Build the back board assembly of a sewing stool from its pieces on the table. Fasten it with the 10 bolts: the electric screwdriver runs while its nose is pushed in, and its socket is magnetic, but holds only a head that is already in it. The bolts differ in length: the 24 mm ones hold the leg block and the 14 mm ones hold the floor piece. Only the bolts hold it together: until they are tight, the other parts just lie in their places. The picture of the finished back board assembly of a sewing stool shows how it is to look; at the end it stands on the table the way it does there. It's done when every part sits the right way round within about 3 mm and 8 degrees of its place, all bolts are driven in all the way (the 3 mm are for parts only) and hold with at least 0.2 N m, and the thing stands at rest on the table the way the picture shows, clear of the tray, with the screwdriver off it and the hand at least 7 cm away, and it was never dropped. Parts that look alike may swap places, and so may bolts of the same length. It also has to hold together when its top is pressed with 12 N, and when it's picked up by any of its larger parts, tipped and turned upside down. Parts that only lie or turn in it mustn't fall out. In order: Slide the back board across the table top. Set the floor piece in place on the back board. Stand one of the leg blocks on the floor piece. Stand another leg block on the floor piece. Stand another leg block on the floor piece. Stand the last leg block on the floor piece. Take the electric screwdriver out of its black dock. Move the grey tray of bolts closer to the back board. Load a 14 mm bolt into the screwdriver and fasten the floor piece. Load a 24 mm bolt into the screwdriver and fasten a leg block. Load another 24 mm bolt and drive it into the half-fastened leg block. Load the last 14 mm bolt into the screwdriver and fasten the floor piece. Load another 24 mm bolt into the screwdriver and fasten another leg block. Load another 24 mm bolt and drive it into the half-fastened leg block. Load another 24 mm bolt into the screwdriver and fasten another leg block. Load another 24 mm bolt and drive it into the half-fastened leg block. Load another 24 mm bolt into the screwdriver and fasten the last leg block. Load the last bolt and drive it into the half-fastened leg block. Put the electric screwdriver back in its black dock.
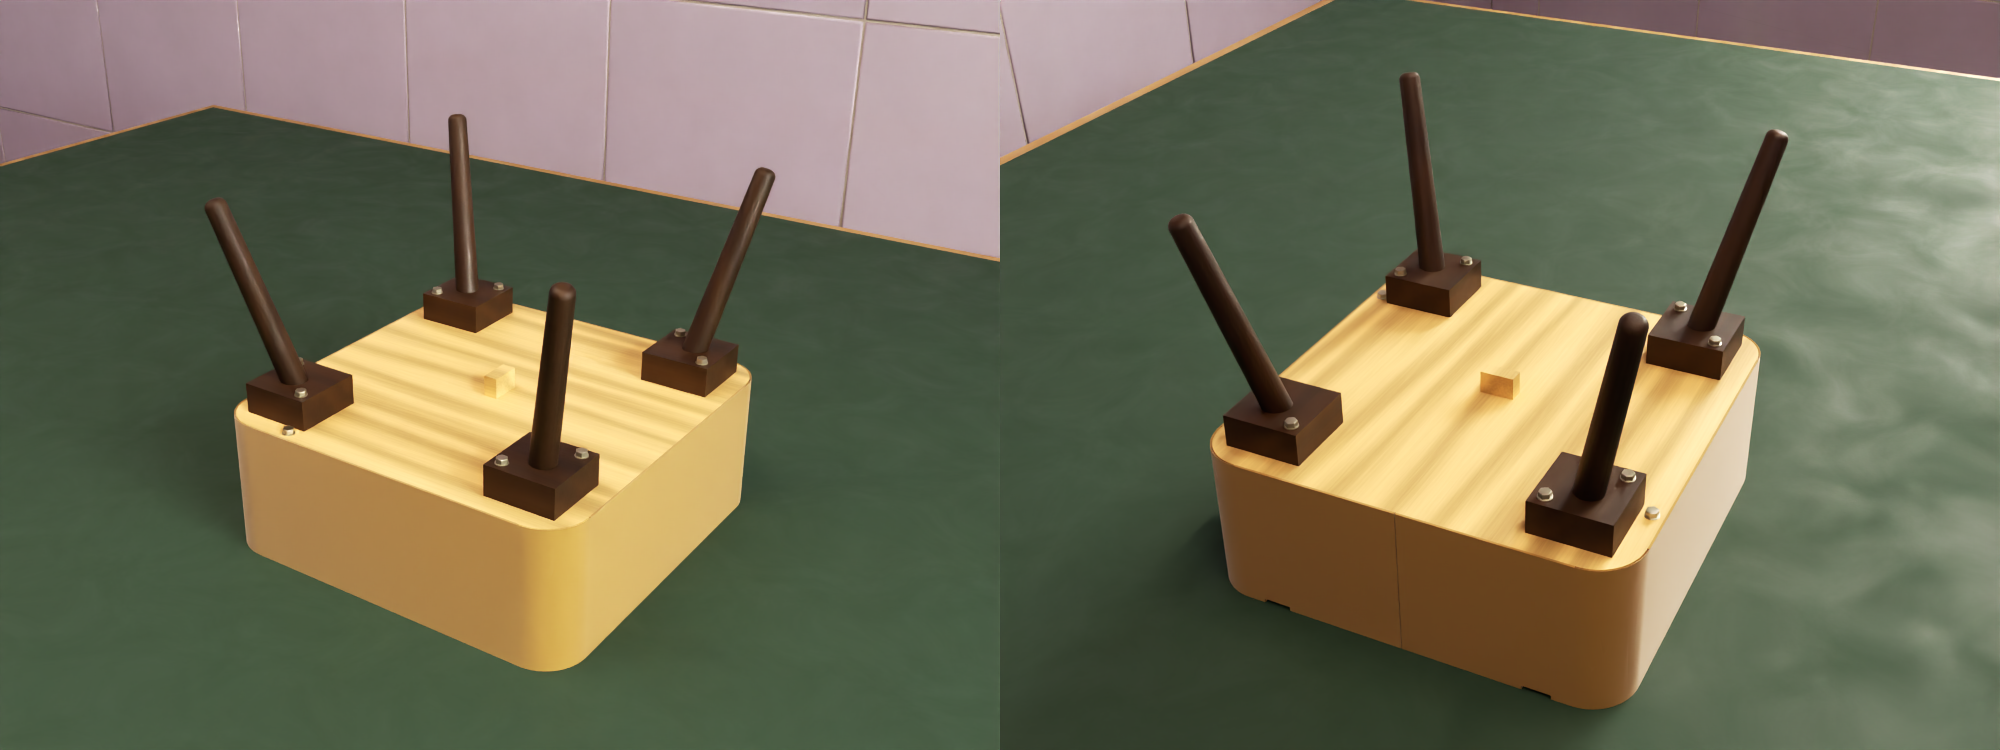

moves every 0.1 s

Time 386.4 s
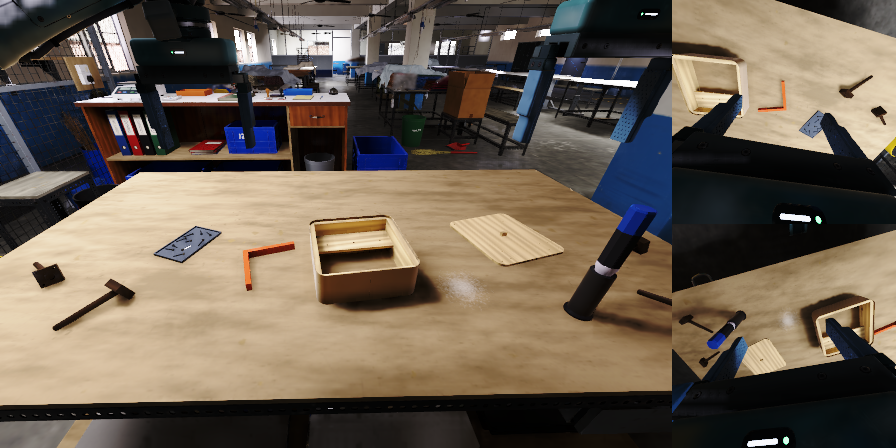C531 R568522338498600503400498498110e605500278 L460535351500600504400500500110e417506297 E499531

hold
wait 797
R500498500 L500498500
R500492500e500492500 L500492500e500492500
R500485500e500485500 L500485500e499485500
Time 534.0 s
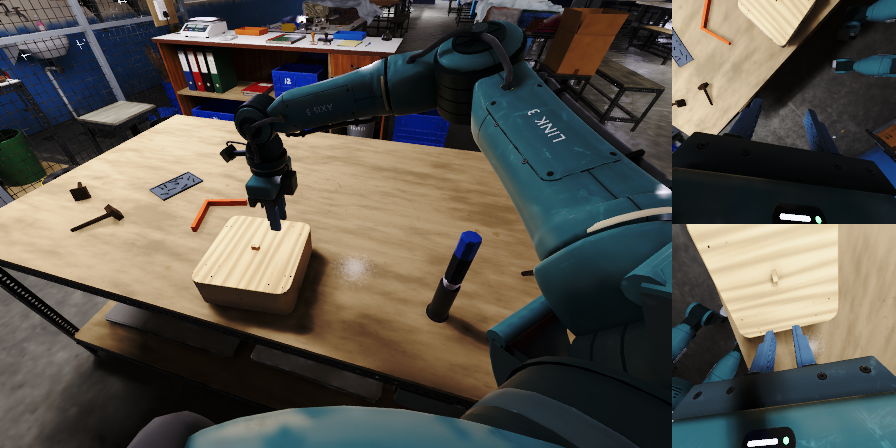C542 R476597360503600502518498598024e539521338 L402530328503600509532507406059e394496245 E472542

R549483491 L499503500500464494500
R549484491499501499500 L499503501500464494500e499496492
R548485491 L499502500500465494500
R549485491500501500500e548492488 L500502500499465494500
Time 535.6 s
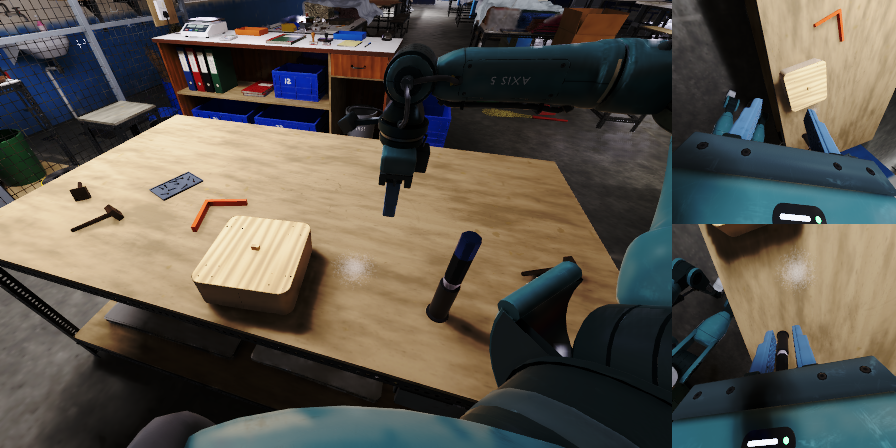C542 R527580350503600501521499598024e593519322 L395537320519595524555469577059e391492234 E472542

L499502500497466489500e503495494
Re499497499 L500502500496466489500e500499495
L500501500496466488500
L499502501496466488500
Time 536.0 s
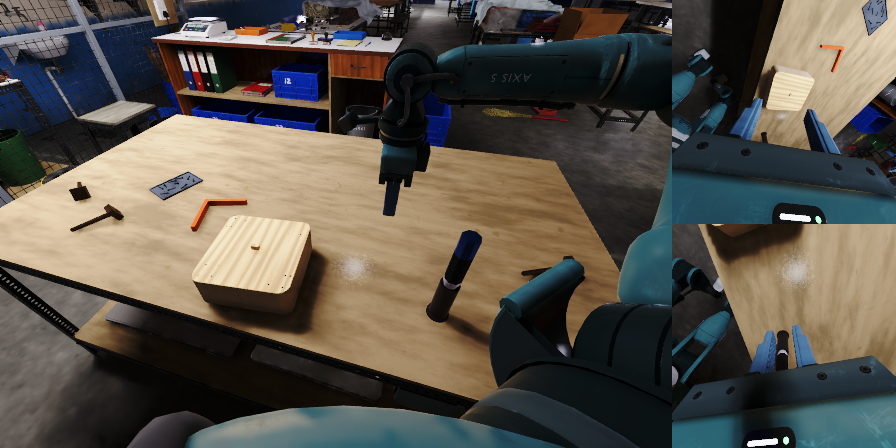C542 R527579350503600501521499598024e593518322 L397538318522593530504469595059e390491232 E472542

L499503500495467488500e497501496
L500502500495467487500
L498502500495466487500e494506496
L498502501495466487500
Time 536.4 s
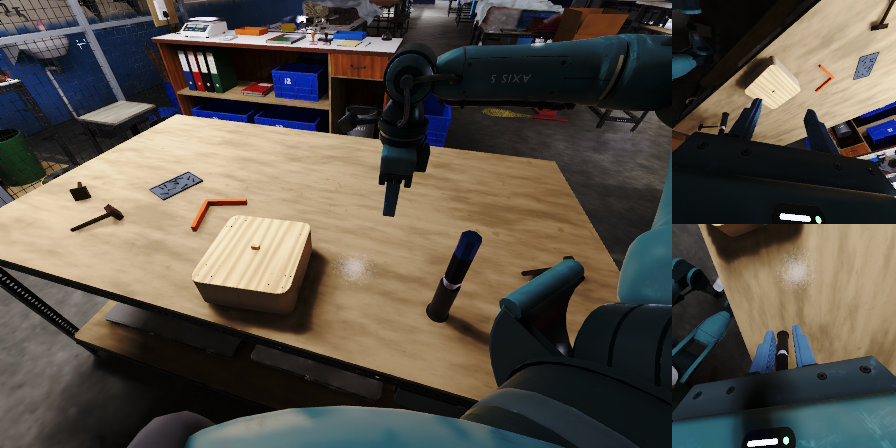C542 R527580350503600501521499598024e593518322 L401538317524591535452480585059e389492230 E472542

L499503501495468487500
L500501500496471488500
L500501500496476490500
L500501500497484492500
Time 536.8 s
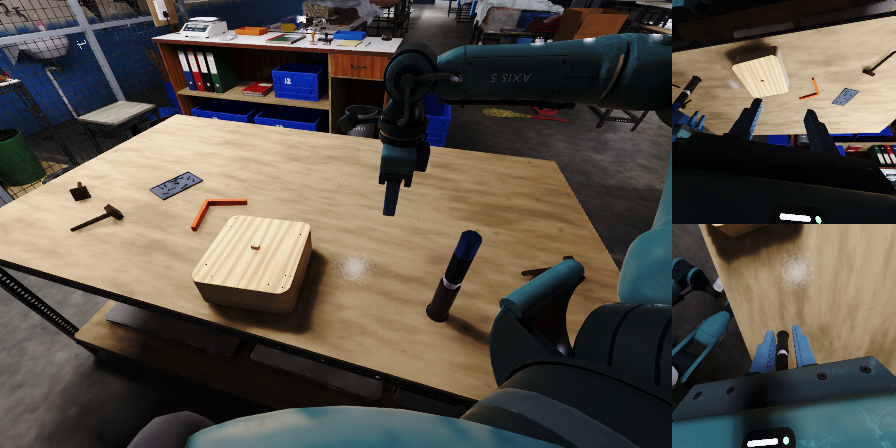C542 R527579350503600501521499598024e593518322 L404538319524589538420496560059e389492228 E472542

L500500501499491495500
hold
L500500499500499500500
hold
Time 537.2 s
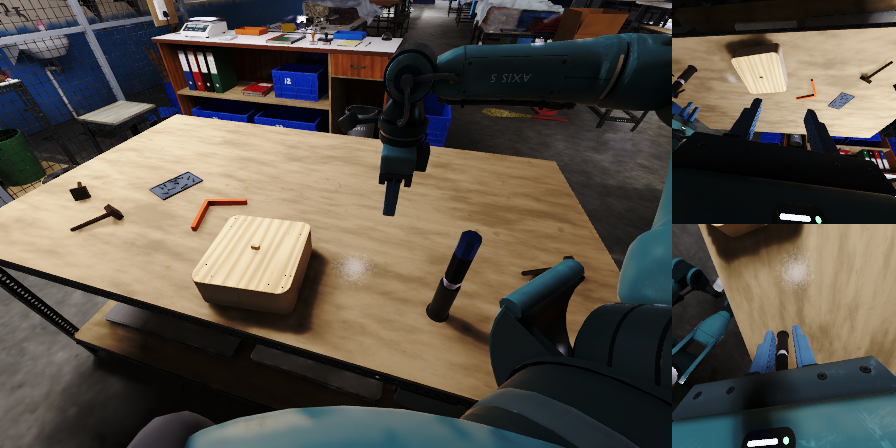C542 R527579350503600501521499598024e593518322 L404538319525589539417499555059e389491227 E472542

hold
hold
B499498497
B496494490
B491487479
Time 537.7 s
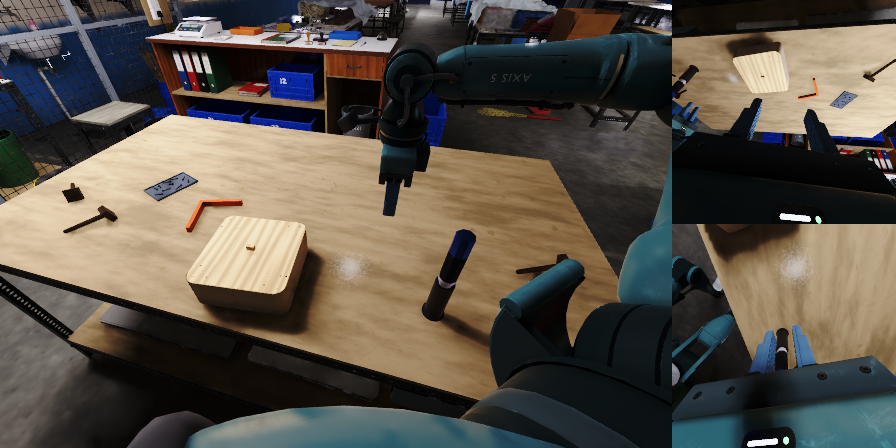C542 R527579350504600501521498598024e592518322 L404538319525588539417499555059e388491226 E472542

B487480468
B483475459
B480471452
B478469448
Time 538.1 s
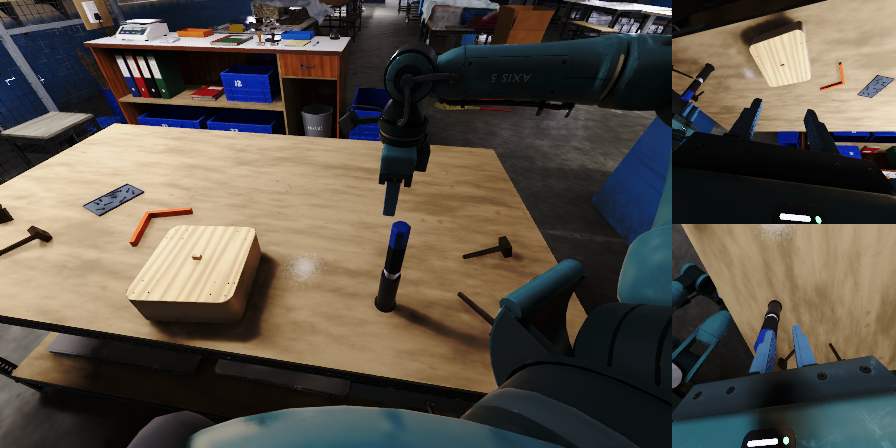C542 R527579350503600501521499598024e589518324 L404538319525589539417499555059e387491225 E472542

B477468446
B477468447
B478469449
B481473454
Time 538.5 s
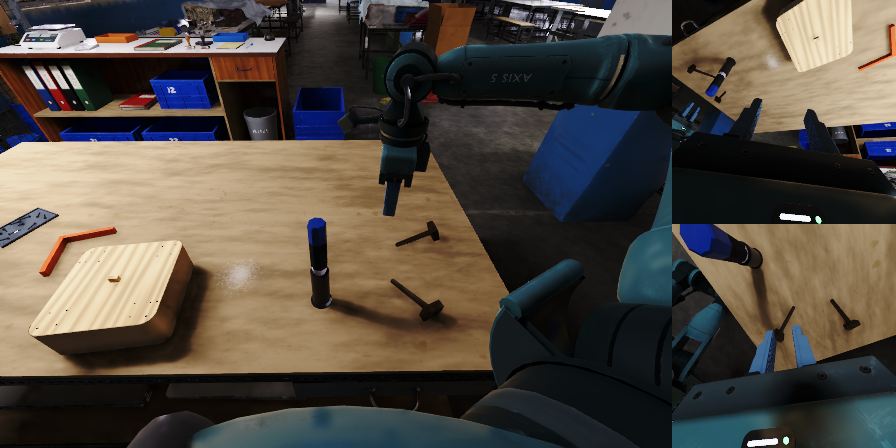C542 R526579350503600501521499598024e589518323 L404538319524589539417498555059e386491225 E472542

L499500500 B484477462
B488483471
B493489482
B497495492
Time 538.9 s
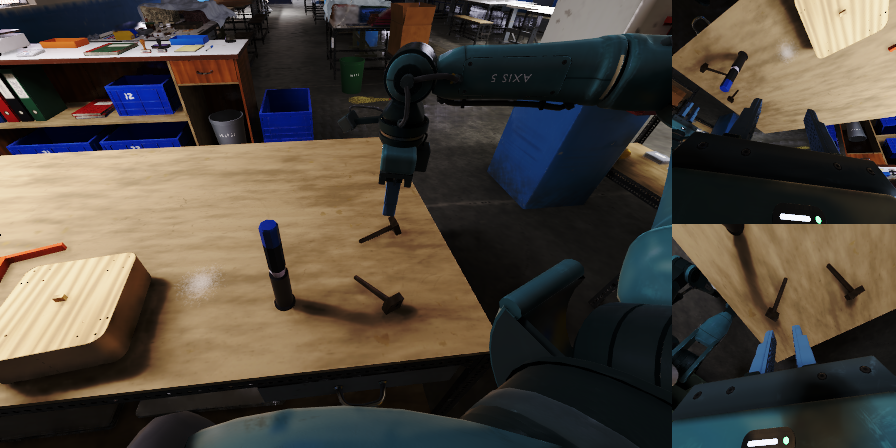C542 R526579350503600501521499598024e592518322 L404538319524589539417498555059e388491227 E472542

B499496494
B499492488
B497485479
B495479470
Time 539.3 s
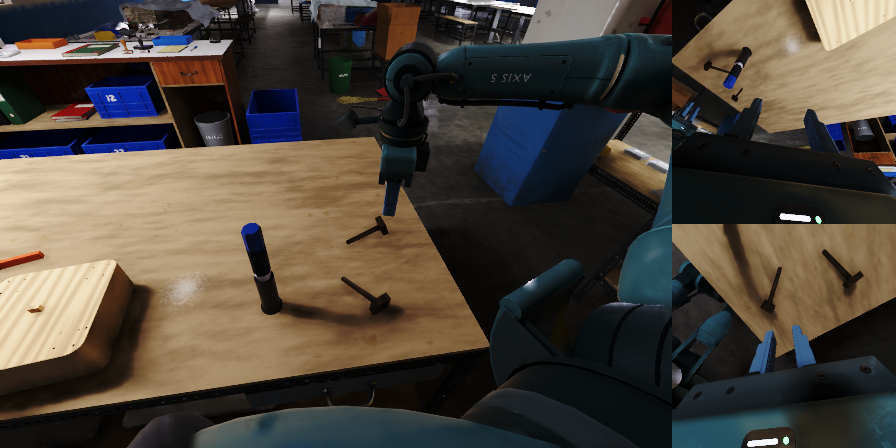C542 R527579350504600501521498598024e591518322 L404538319525588539417499555059e388491226 E472542

B494474462
B493470457
B492467453
B492465451
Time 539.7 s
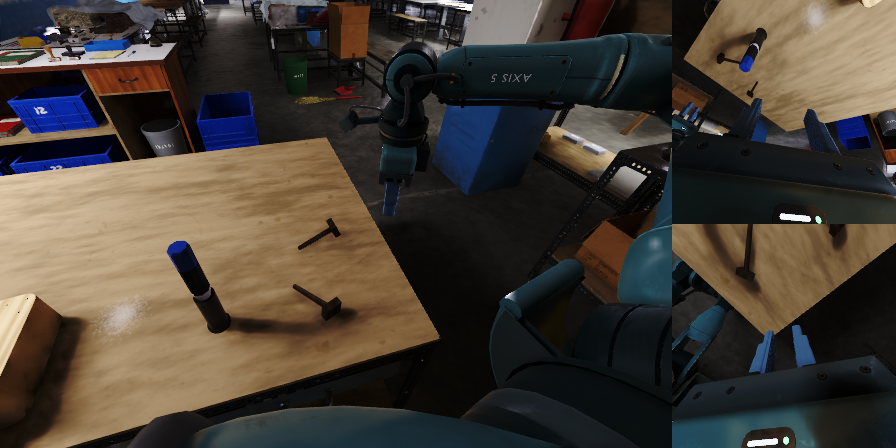C542 R527579350503600501521499598024e590518323 L404538319525589539417499555059e387491224 E472542

B492466451
B492467453
B493469456
B494473461
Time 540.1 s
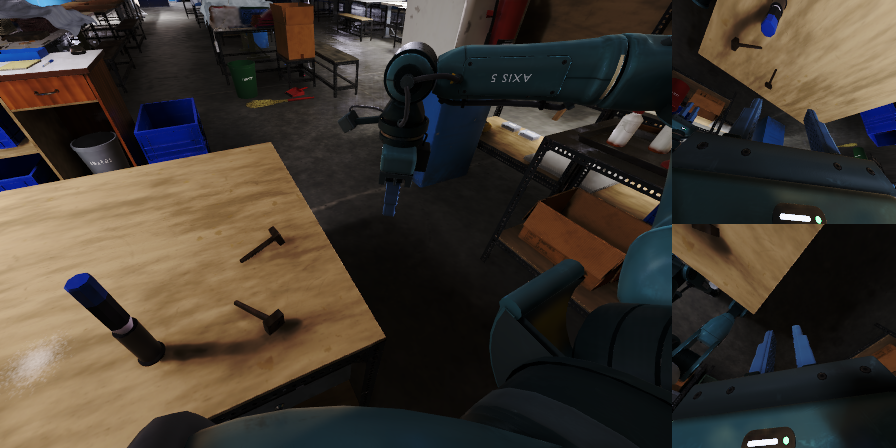C542 R526579350503600501521499598024e590518322 L404538319524589539417498555059e387491225 E472542

B495478467
B496483474
B498489483
B499495492
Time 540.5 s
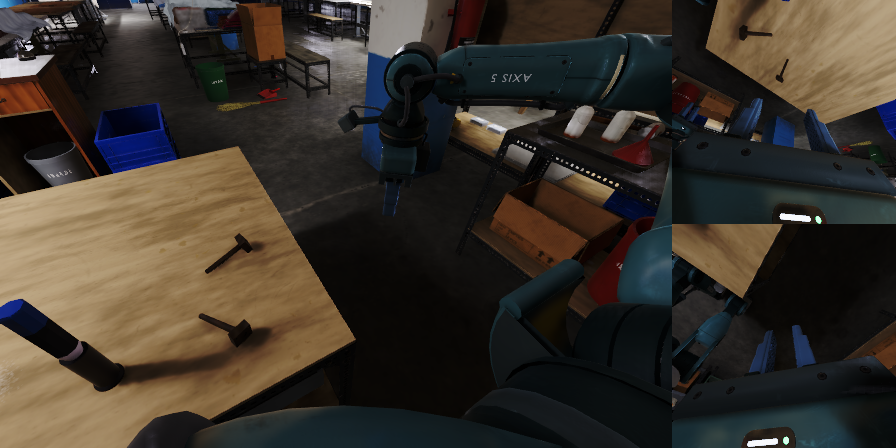C542 R526579350503600501521499598024e592518322 L404538319524589539417498555059e388491227 E472542

B500496496
B502493491
B503486481
B504480472
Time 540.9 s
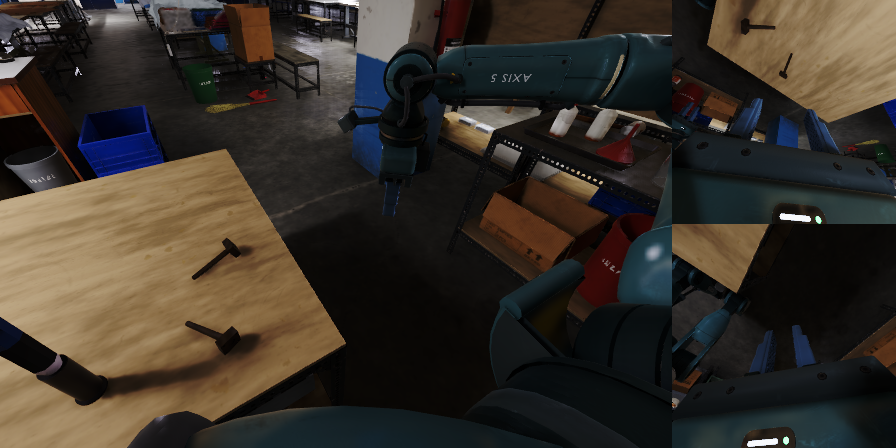C542 R527579350504600501521498598024e592518322 L404538319525588540417499555059e388491225 E472542

B504474465
B505470459
B505467455
B506466453
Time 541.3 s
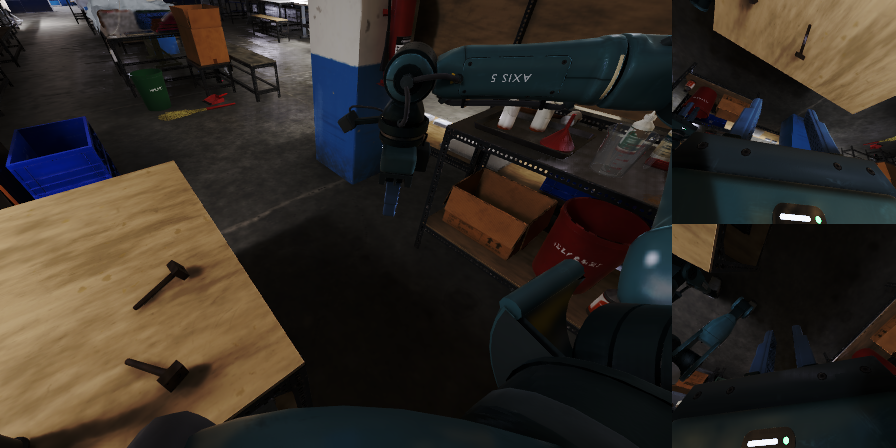C542 R527579350503600501521499598024e590518322 L404538319525589539417499555059e387491224 E472542

B506465452
B506466453
B505468455
B504471459
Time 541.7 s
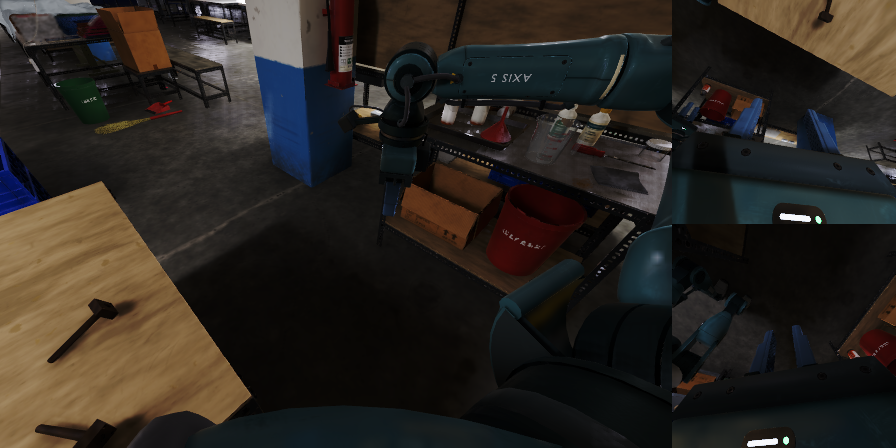C542 R527579350503600501521499598024e590518322 L404538319525589539417499555059e387491224 E472542

B504475466
B504481473
B503486481
B501492489
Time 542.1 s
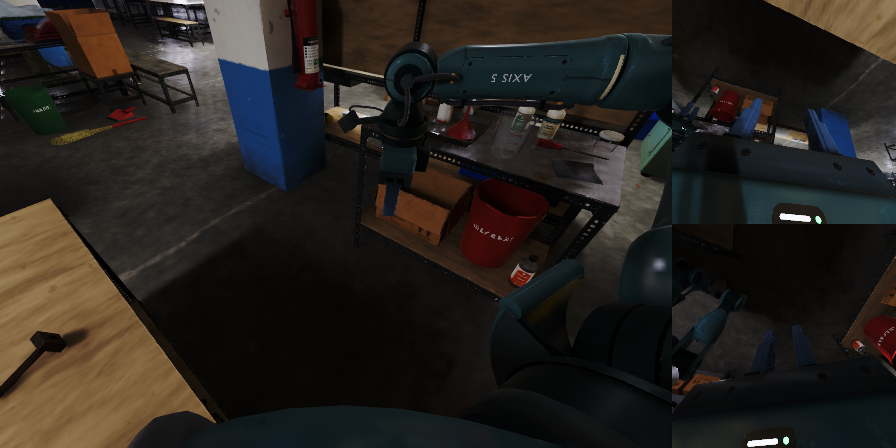C542 R526580350503600501521499598024e592518321 L404538319524589539417499555059e388491226 E472542

hold
hold
hold
hold
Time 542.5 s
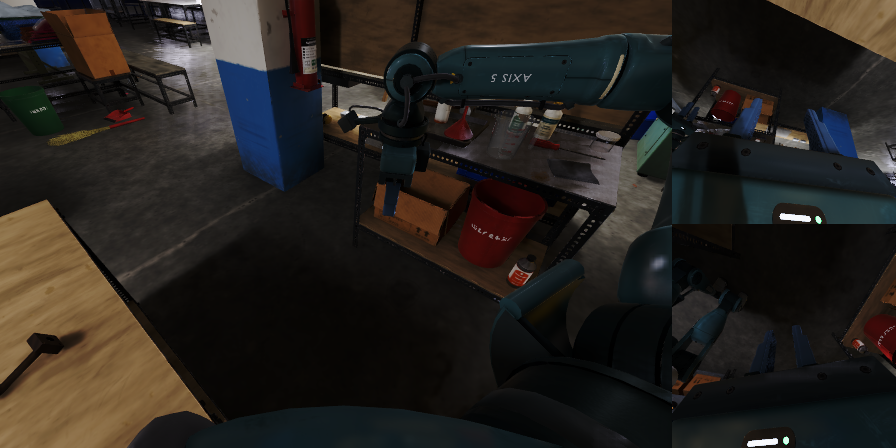C542 R527579350503600501521499598024e593518322 L404538319525589539417499555059e389491227 E472542

hold
hold
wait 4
E505500
E525500
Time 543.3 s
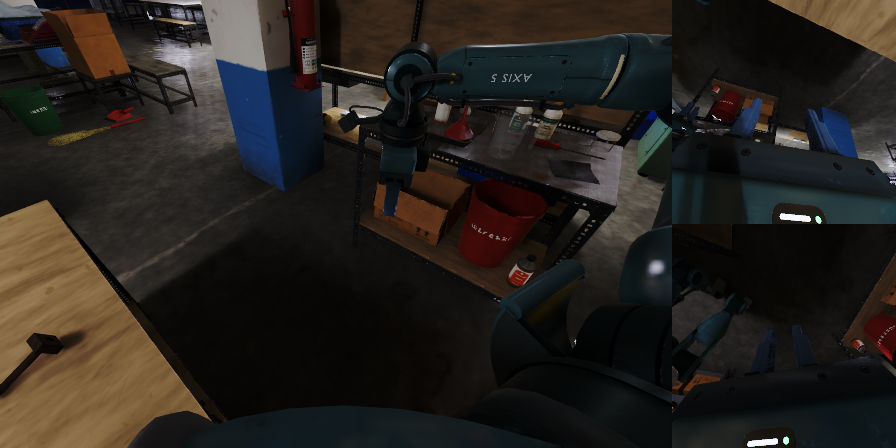C542 R527579350503600501521499598024e594518321 L404538319525589539417499556059e389491228 E472542

E556500
E589500
E614500
E626500
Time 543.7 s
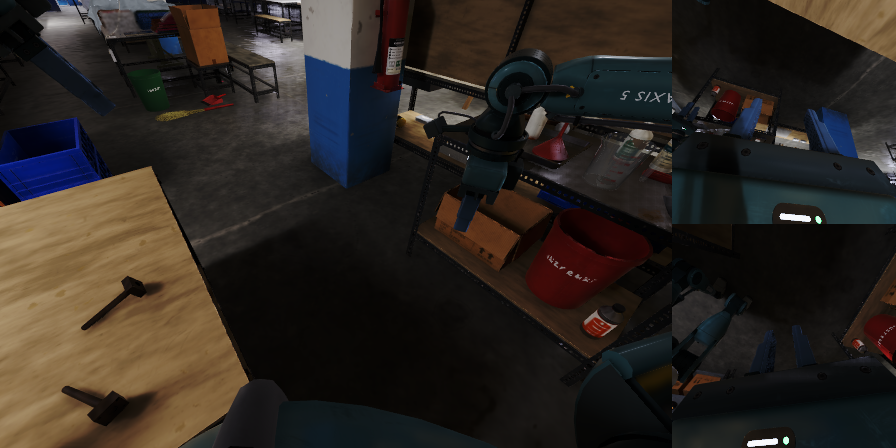C542 R563579335503600500551499586024e617518287 L437538345536589530439498579059e393491263 E490542

E621500
E600500
E566500
hold
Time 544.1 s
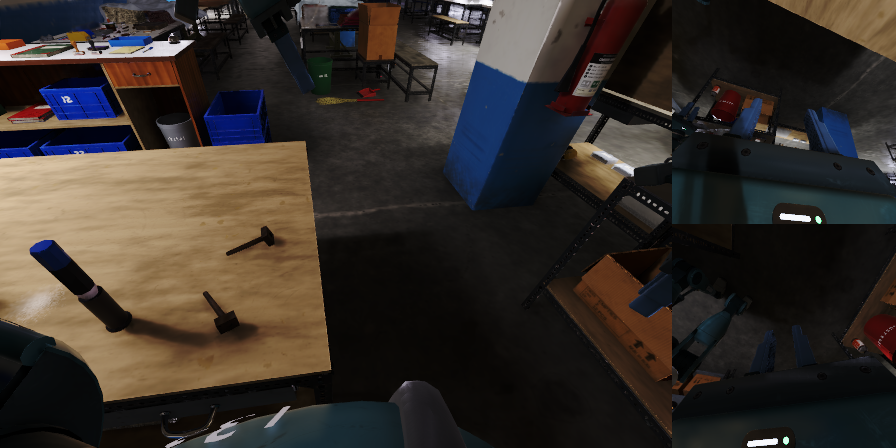C542 R603579296503600498584499555024e630518229 L494538361545589511480498598059e419491307 E517542

hold
hold
hold
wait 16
L499502500
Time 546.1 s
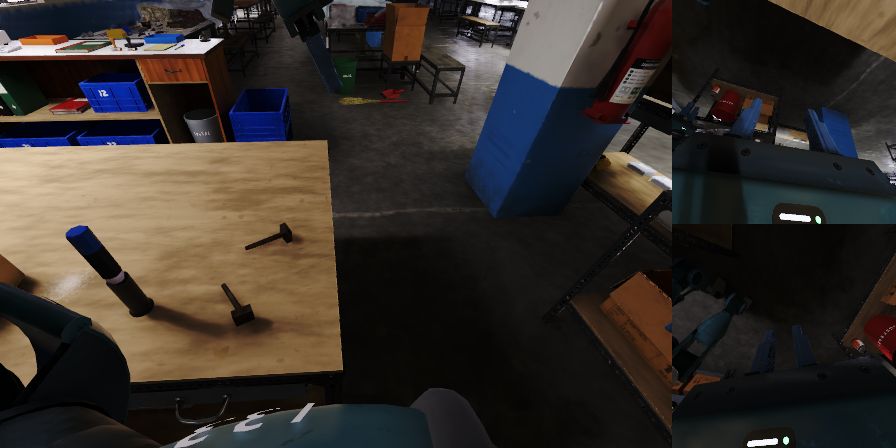C542 R606579291503600498586499551024e630518223 L500538361546589508485499599059e422491310 E519542

L497506502
L494514504
L490525506e489514506
L486535508
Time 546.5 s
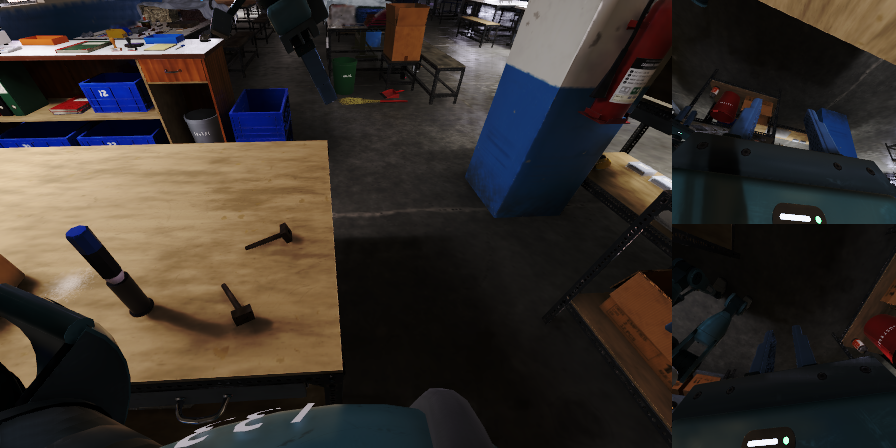C542 R606579291503600498586499551024e630518223 L497544363546589508485498599059e419494312 E519542

L482542510
L481546510e482526508
L480547511e482531509
L480548513
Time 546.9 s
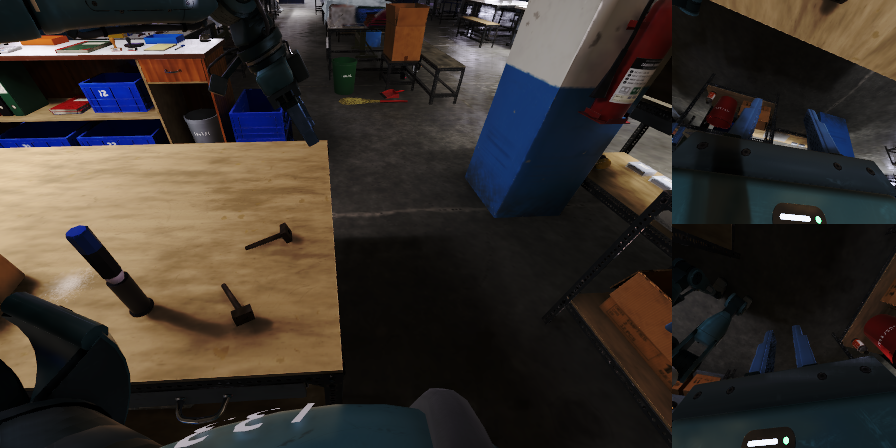C542 R606579291503600498586499551024e630518223 L489564367546589508485499599059e412506315 E519542

L480548513
L480548512e489529506
L479547512
L479546513
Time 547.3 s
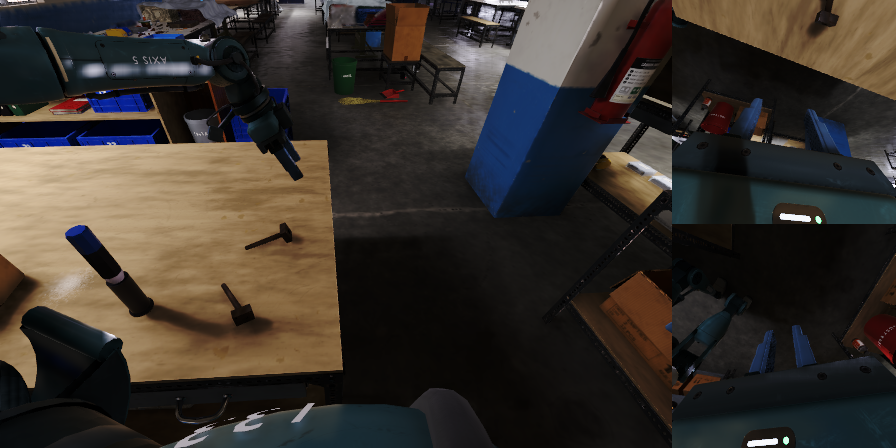C542 R606579291503600498586499551024e630518223 L480585373546589508485499599059e407517318 E519542

L480546512
L479547512
L479547512
L480546511
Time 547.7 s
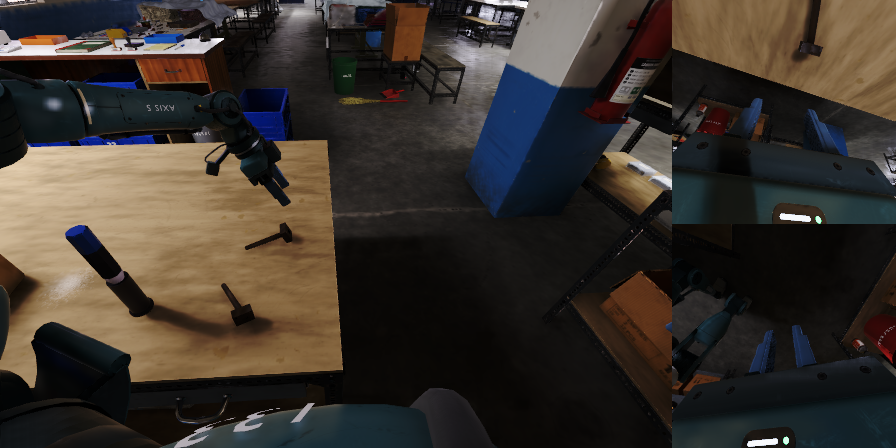C542 R606579291503600498586499551024e630518223 L471605378546589508485499599059e407527320 E519542

L480545510
L479544510
L481540509
L485533507
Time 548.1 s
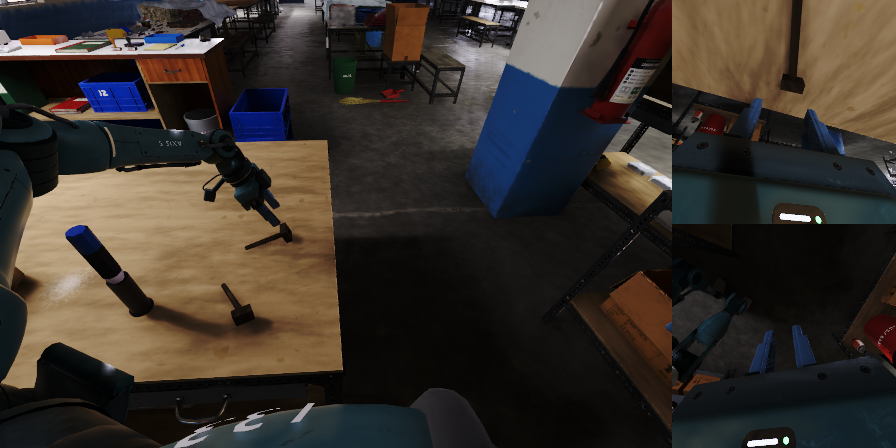C542 R606579291503600498586499551024e630518223 L463624382546588508485499599059e408538322 E519542

L491523505
L496512503
L498505502
hold
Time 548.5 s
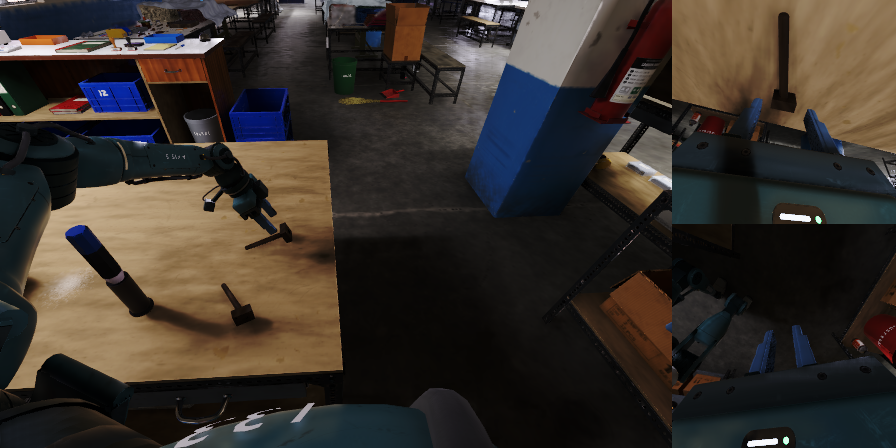C542 R606579291503600498586499551024e630518223 L460631384546588508485498599059e410542323 E519542

hold
hold
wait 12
L502503500
L504506500
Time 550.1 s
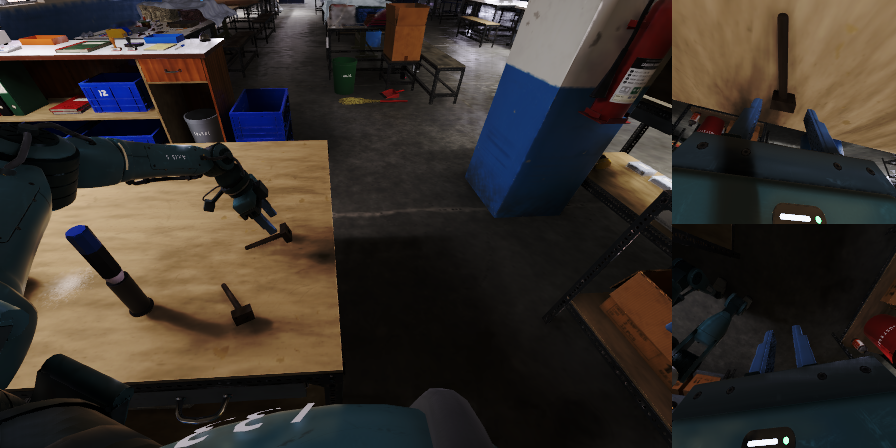C542 R606579291503600498586499551024e630518223 L460632384546589509485498599059e410542323 E519542

L507511501
L508516502
L509519502
L509518502
